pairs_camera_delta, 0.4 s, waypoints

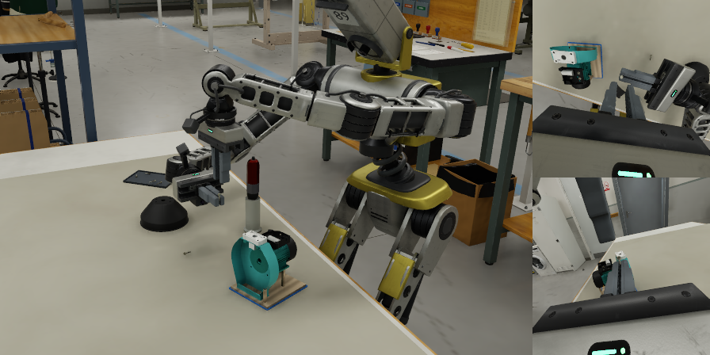R -109 50 1332, 53 32 -78, -85 20 -50, 3. L -98 -5 1307, -1 92 38, -59 -31 74, 16. Base. Camera 724, 1 -93 -38

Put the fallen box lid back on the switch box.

R: position x=+0 y=+0 z=+0 rotation rx=+0.1 ry=+0.1 rz=+0.0 grip=+3 | L: position x=+49 y=+2 z=+46 rotation rx=+3.7 ry=-8.8 rz=-4.0 grip=+15 | base forward=+0 left=+0 turn_left=+0.0
